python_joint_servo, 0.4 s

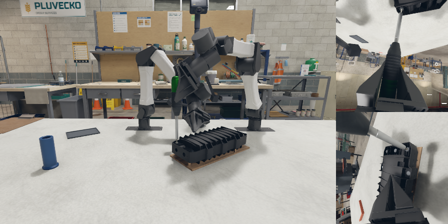R joints 61 1 135 5 128 -89, 354 -63 93, 78 13 -61, -39 -67 -64, 3. L joints 45 29 60 43 62 -24, 393 -129 217, 13 -80 -58, 99 15 1, 35. Camera 1019 -143 312, -97 -3 -22, -3 100 0
right.servo_j([1.058, 0.019, 2.356, 0.090, 2.236, -1.553])
right.gripper.move(0.003)
left.servo_j([0.791, 0.505, 1.046, 0.742, 1.077, -0.414])
left.gripper.move(0.035)

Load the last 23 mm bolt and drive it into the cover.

left.gripper.move(0.025)
